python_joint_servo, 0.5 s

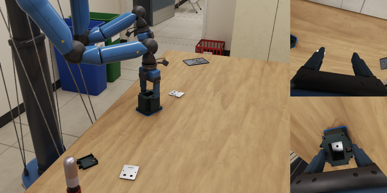R joints -34 22 73 0 -95 150, 491 57 92, 0 0 -100, 90 -44 0, 74. L joints 29 -9 126 7 -104 -26, 382 352 173, 26 1 -97, 0 100 1, 76. Torso joints 737. Base. Camera 943 -1145 737, -33 83 -46, 93 36 -2
right.servo_j([-0.586, 0.391, 1.282, 0.000, -1.662, 2.611])
right.gripper.move(0.074)
left.servo_j([0.497, -0.154, 2.199, 0.121, -1.815, -0.453])
left.gripper.move(0.076)
torso.move(0.737)
base.move(0.000, 0.000, 0.000)

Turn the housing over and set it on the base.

right.servo_j([-0.580, 0.396, 1.264, 0.000, -1.650, 2.603])
right.gripper.move(0.064)
left.servo_j([0.496, -0.150, 2.195, 0.120, -1.816, -0.451])
